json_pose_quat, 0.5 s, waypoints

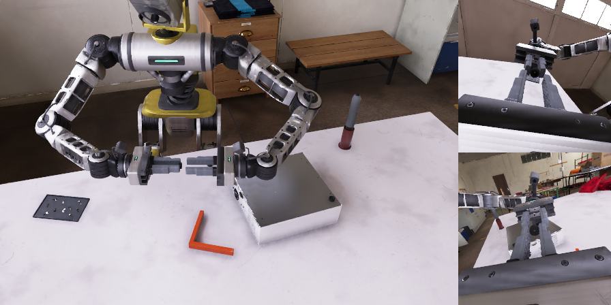R 469 59 987, 0 100 0, 100 0 -1, 17. L 470 99 985, 1 -100 0, -100 -1 0, 29. Base. Camera 1261 209 1710, -76 0 -65, -1 100 0
{"right": {"position": [0.469, 0.059, 0.987], "rotation": [0.502, -0.500, -0.498, -0.499], "gripper": 0.017}, "left": {"position": [0.470, 0.099, 0.985], "rotation": [0.498, 0.501, -0.499, 0.502], "gripper": 0.029}, "base": [0.000, 0.000, 0.000]}

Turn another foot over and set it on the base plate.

{"right": {"gripper": 0.009}, "left": {"position": [0.470, 0.080, 0.987], "rotation": [0.500, 0.499, -0.501, 0.500]}}
